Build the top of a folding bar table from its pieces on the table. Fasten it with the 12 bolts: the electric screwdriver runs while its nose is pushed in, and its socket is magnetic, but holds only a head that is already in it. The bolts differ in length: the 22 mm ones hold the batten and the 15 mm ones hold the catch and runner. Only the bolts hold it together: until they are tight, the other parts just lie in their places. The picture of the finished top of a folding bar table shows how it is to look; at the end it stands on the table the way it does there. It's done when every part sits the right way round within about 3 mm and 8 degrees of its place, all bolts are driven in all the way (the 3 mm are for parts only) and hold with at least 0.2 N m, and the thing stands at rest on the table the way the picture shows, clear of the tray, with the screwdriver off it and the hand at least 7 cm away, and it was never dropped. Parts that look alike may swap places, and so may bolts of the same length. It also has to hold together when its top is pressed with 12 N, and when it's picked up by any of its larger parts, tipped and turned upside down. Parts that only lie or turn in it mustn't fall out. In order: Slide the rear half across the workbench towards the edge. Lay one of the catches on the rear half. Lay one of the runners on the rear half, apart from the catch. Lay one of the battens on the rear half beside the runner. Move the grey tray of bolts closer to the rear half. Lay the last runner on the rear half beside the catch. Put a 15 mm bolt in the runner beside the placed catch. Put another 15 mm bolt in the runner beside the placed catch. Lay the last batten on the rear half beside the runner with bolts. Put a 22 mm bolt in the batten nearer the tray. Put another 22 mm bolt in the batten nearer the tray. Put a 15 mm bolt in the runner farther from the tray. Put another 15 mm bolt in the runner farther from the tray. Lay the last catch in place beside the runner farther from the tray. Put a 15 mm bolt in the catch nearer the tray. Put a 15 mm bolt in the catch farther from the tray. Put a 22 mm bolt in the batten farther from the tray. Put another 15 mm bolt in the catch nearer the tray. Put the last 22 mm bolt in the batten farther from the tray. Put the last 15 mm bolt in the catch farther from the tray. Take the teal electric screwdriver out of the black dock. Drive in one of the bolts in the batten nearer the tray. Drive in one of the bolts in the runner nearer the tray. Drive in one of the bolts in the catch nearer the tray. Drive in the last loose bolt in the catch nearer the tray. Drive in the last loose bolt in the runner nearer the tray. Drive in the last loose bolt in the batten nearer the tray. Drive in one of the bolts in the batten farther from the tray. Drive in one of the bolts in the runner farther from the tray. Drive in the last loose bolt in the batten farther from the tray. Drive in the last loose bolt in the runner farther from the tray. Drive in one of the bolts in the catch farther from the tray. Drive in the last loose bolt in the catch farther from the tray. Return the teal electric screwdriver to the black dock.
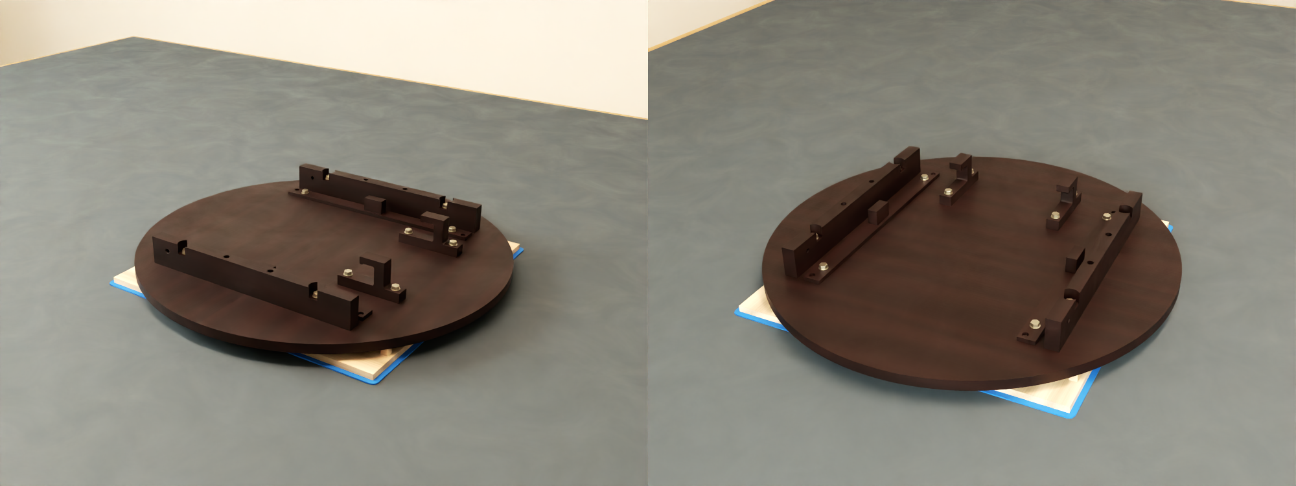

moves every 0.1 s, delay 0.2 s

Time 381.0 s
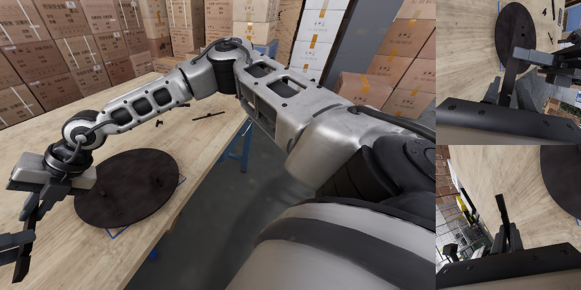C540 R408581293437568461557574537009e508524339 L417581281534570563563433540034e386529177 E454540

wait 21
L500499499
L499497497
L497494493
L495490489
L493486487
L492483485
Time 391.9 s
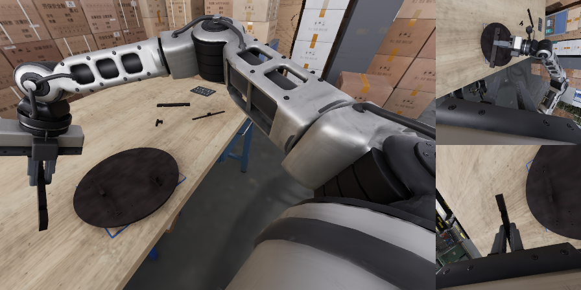C540 R407575312462589476568544559009e498517332 L410521268534570563563434540034e391513168 E454540

R500529522511494487500
R502531516511495487500
R503532511510495488500
R502532509509495489500
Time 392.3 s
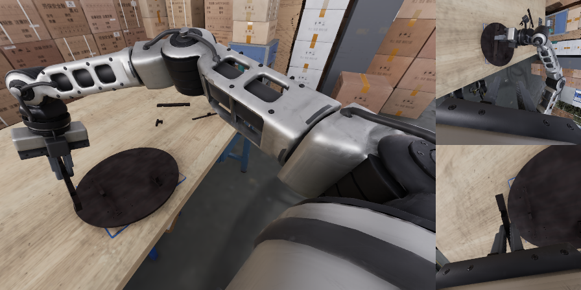C540 R407586322483598488568521570009e486522324 L410521268534570563563434540034e391513168 E454540

R501529506506496491500
R501525504504497494500
R501517502
R501511500
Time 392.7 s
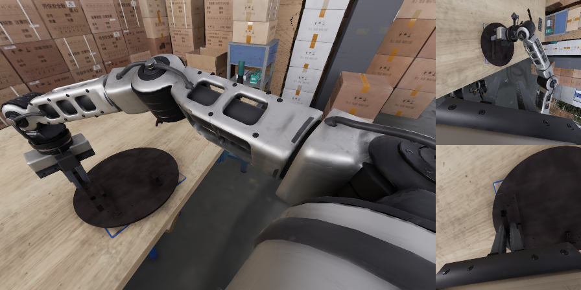C540 R408599325499600498565502576009e478530316 L410521268534570563563434540034e391513168 E454540

hold
R500502500
hold
hold
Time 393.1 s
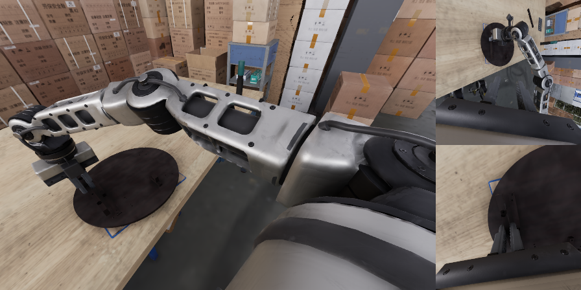C540 R408603326500600499564501577009e478532316 L410521268534570563563433540034e391513168 E454540

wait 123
R501501500
R501503500
R502506500
R502509500500500499500
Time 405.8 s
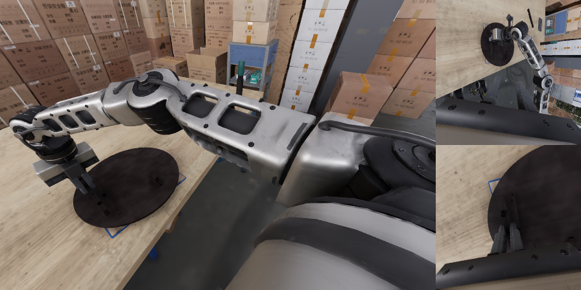C540 R408604326500600499564501577009e478532316 L410521268534570563563433540034e390513168 E454540

R502509500
R502507499
R501505500
R501504500
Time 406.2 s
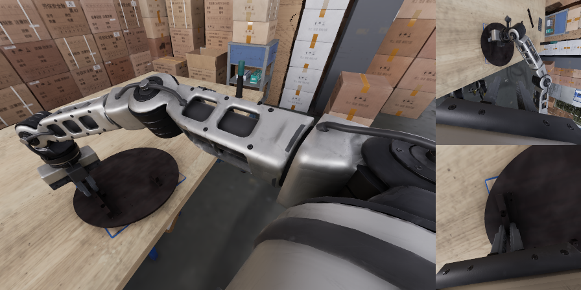C540 R409607326501600499564500577009e478534316 L410521268534570563563433540034e391513168 E454540

R500503500
hold
hold
R501501501500499499500
R502501501500498499500
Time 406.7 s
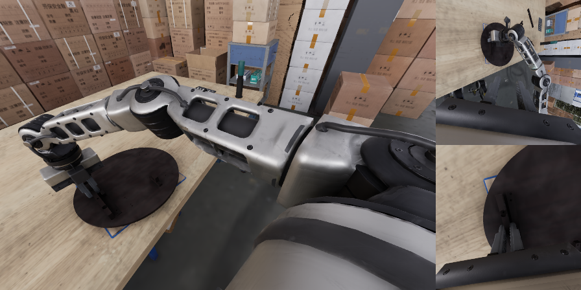C540 R409608326500600500564500577009e478534316 L410521268534570563563434540034e390513168 E454540

R502501501500499499500
R501501500500501499500
R501501499500502499500
R501501499500503500500
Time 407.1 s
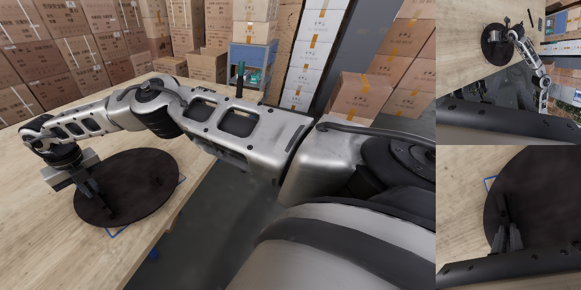C540 R409608326501600500564500577009e478534316 L410521268534570563563433540034e390513168 E454540

hold
R501500500500500500500
R501500500500499499500
R501501500500498499500
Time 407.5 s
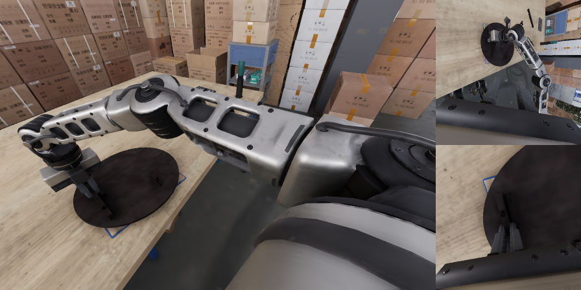C540 R409608326500600500565500576009e478534316 L410521268534570563563433540034e391513168 E454540

R501501500500499500500
R501502499500500500500
hold
hold
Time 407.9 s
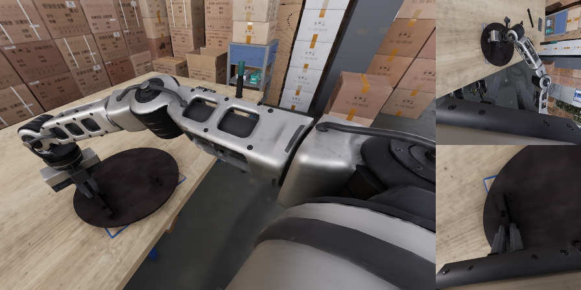C540 R409608326500600500564500577009e478534316 L410521268534570563563433540034e390513168 E454540

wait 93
R501501499
R501500499500500499515
R501500499500500499507
R500500500499500500500
hold
hold
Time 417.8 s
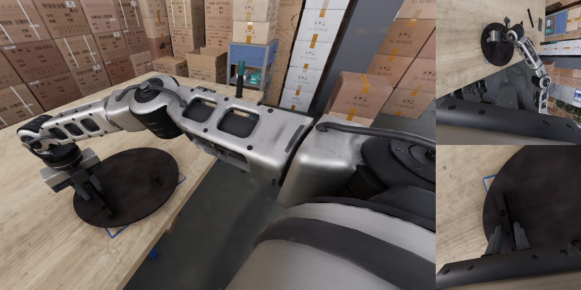C540 R410608325501600500564499577016e478534316 L410521268534570563563433540034e390513168 E454540

R500500499
hold
hold
hold
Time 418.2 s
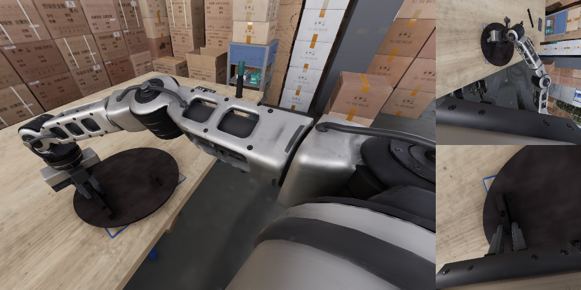C540 R409608325501600499564500577016e478534316 L410521268534570563563433540034e390513168 E454540

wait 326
R500499500
R500496500
R500492500
R500487501
R501482501
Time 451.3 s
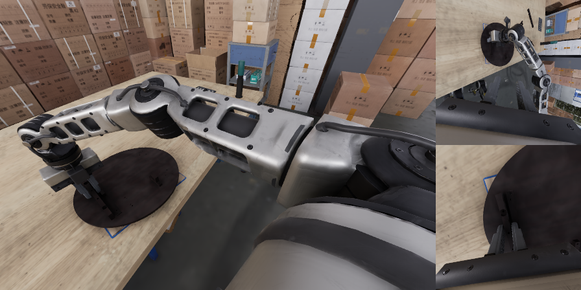C540 R409607325501600499564500576016e478533317 L410521268534570563563433540034e390513168 E454540

R501476501
R501471501501500500500
R502464502502500501500e507473505
R504458502502500502500
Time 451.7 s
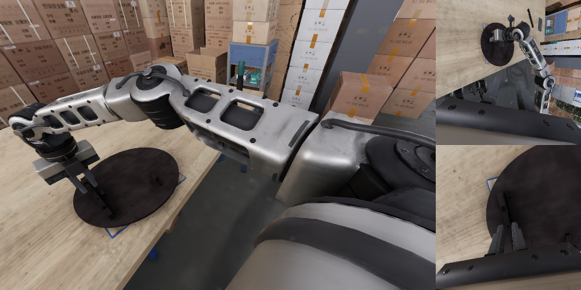C540 R410598326500600499564500576016e480527318 L410521268534570563563433540034e390513168 E454540

R508455502502500503500
R513455501501500503500
R517454503502500502500 L500500500
R522455506502500502500
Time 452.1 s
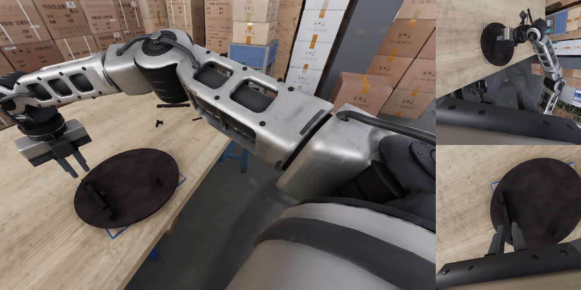C540 R412581326497600503564500577016e487514323 L410522268534570563563433540034e390514168 E454540

R528458508502500503500
R534463511502500503500
R538469513502500502500e542478512
R540473515502500502500
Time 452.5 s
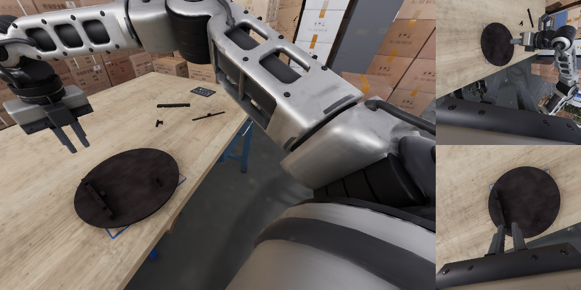C540 R423562329492600506564500577016e502502329 L410522268534570563563433540034e390514168 E454540

R540476515502500502500
R539478515502500502500
R536482514
R532486512501500501500
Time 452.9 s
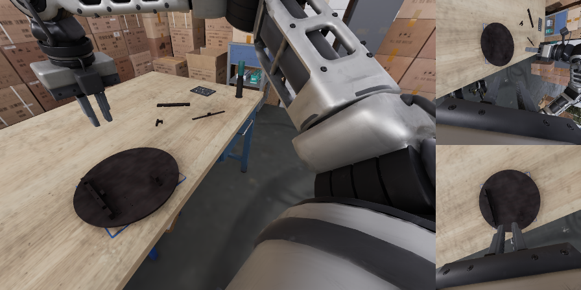C540 R440550335488599510564500577016e521495333 L410521268534570563563433540034e390513168 E454540

R527491508501500501500
R521495506501500501500
R512499504
R506502503
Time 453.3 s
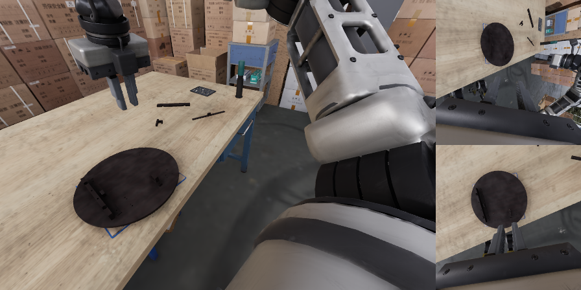C540 R453544339486598511564500577016e534495335 L410521268534570563563433540034e390513168 E454540

hold
hold
hold
hold
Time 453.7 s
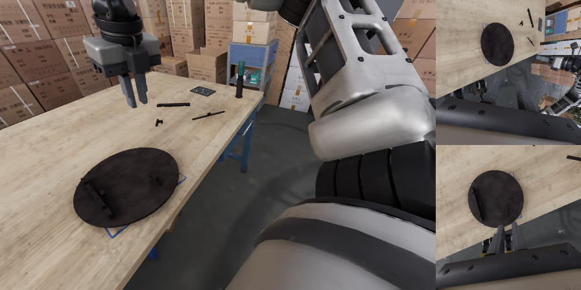C540 R456544340486598512564500577016e536496335 L410521268534570563563433540034e391513168 E454540

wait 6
B500500497
R503500501500501500500 L501500502500501500500 B500500491
R508500503500502500500 L503500506500502500500 B500500484
R512500505500503500500 L505500510500503500500 B500500475
R514500506500503500500e513499499 L506500512500503500500 B500500467
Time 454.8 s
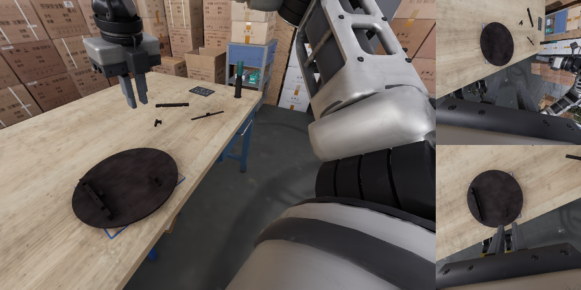C540 R457544341486598512565500576016e538496335 L410521269535570562563433539034e390513171 E454540

R515500507500503500500 L506500512500503500500 B500500460
R514500505500503500500 L507500511500503500500 B500500453
R514500505500504500500 L506500511500503500500 B500500447
R513500505500504500500 L505500511500503500500 B500500441
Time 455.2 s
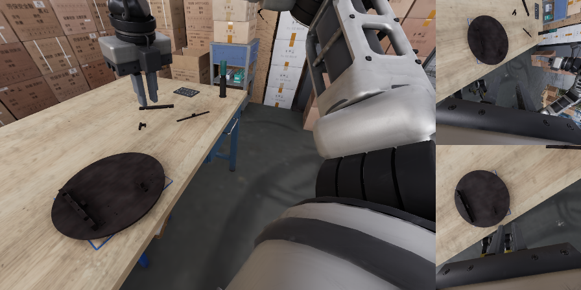C540 R463544343487598513568500573016e545496335 L413521274538570561565433537034e388511177 E454540

R512500505500503500500 L505500509501503500500 B500500435
R512500504500502500500 L506500508501503500500 B500500430
R511500503500502500500 L505500508500503500500 B500500426
R509499503500502500500 L504500507 B500500423
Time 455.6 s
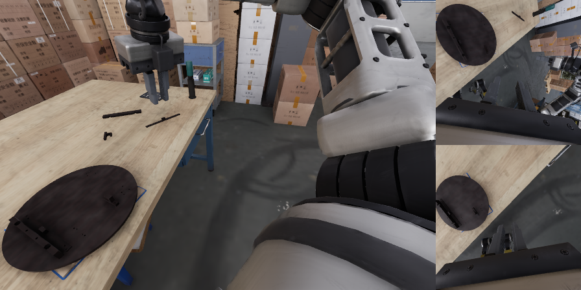C540 R468544345487598513572500569016e551498334 L415521278541570559567433533034e387510183 E454540

R508500502500502500500 L504500506500501500500 B500500420
R507500501500502500500 L503500504500501500500 B500500418
R505500501 L502500503500501500500 B500500417
R503500501 L502500502500501500500 B500500417
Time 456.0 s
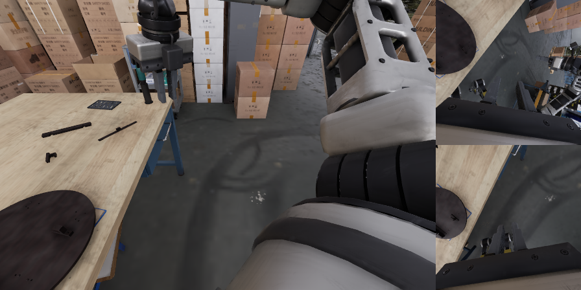C540 R472544346487598513574500567016e555499334 L417521281542570558568433531034e387510186 E454540

B500500418
B500500419
R499499499 L499500499 B500500420
R497499499 L498500498 B500500423
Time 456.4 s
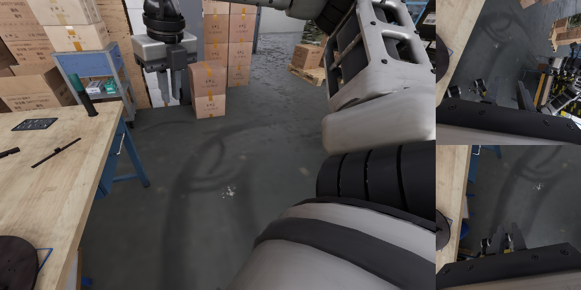C540 R473544346487598514574500567016e555499334 L418521282543570557568433531034e387510187 E454540

R495500499 L498500497500499500500 B500500427
R494500498500499499500 L497500495500498500500 B500500432
R493500497500498499500 L497500494500498500500e502498491 B500500436
R491500497500497500500 L496500493500498500500 B500500442
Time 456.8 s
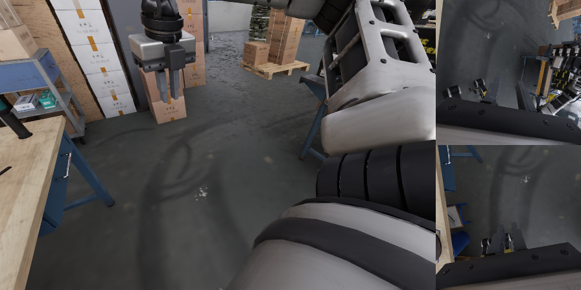C540 R472544346487598513574500567016e553498334 L417521281543570557568433531034e387510185 E454540

R490500497 L495499493501498500500 B500500448
R489500497500498500500 L495500492500497500500 B500500454
R488500496500497500500 L494500491500497500500 B500500461
R487500495500497500500 L494500490500497500500 B500500469
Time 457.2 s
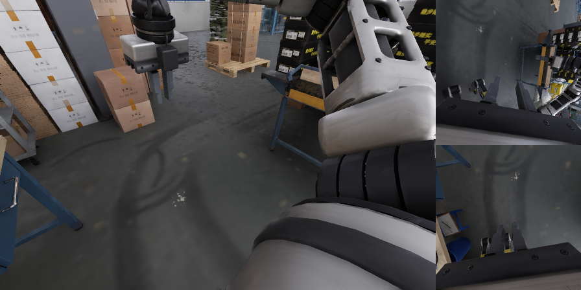C540 R468544345487598513572500569016e548497335 L415521278541570559567433533034e388510180 E454540

R486500495500497500500 L494500489500497500500 B500500477
R485500494501496500500 L494500488500496500500 B500500485
R485500494500496500500 L494500488500496500500 B500500492
R485500494500497500500 L494500488500497500500
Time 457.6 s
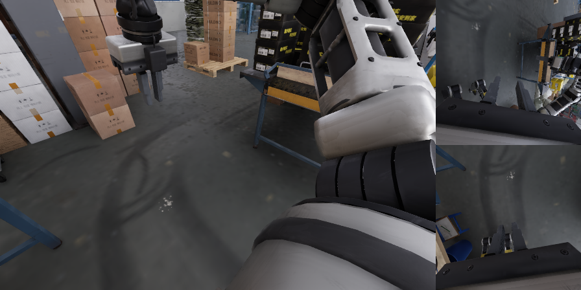C540 R462544343487598512569500573016e541496336 L413521273538570561565433536034e389512173 E454540

R488500495500497500500 L495500490500497500500
R492500497 L497500493
R496500498 L499500497
hold
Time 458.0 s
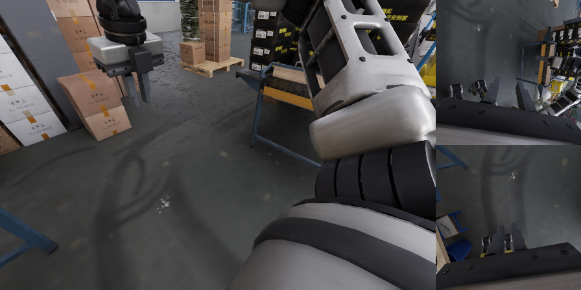C540 R456544341486598512565500576016e536496335 L410521269534570563563433540034e391513168 E454540

hold
R500500500
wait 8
B503500500
B508500500
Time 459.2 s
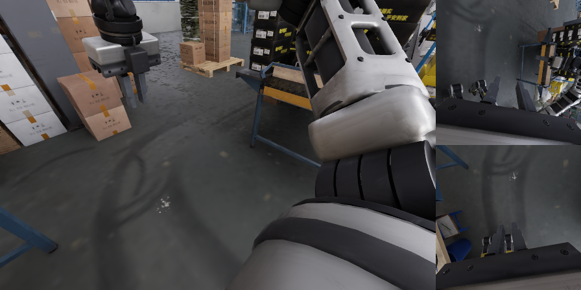C540 R456544340486598512565500576016e535495335 L410521268535570563563433540034e391513168 E454540

B515500501
B521500501
R498500500 L499500500 B527500501
B532500502
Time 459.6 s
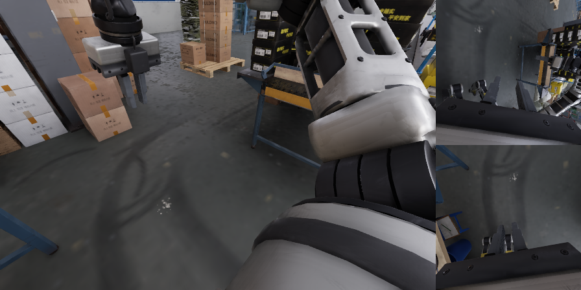C540 R456544340486598512565500576016e535496335 L410521268534570563563433540034e390513168 E454540

L499500500 B537500502
B543500502
B548500502
R499501500 L499501500 B552500502
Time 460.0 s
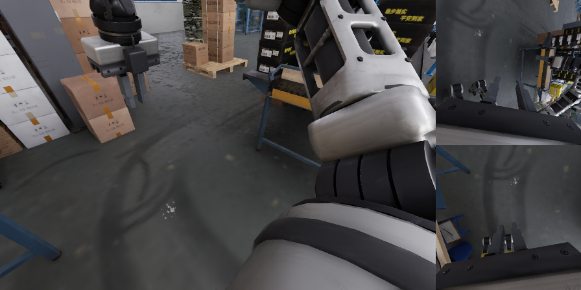C540 R455544340486598512565500576016e535495335 L410521268534570563563433540034e390513168 E454540

B556500503
B560500503
L499500500 B563500503
B566501503
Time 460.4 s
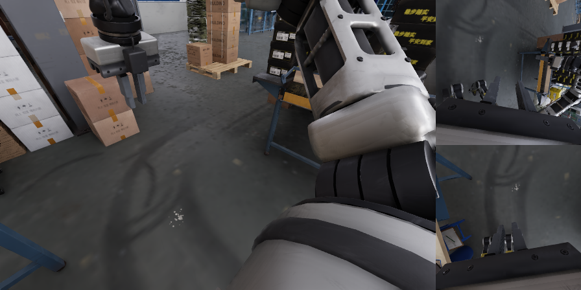C540 R455544340486598512565500576016e535495335 L410521268534570563563433540034e390513168 E454540

R499500500 B568501503
R499500500500499500500 L500501500500499500500 B570500503
B572500503
B574500504
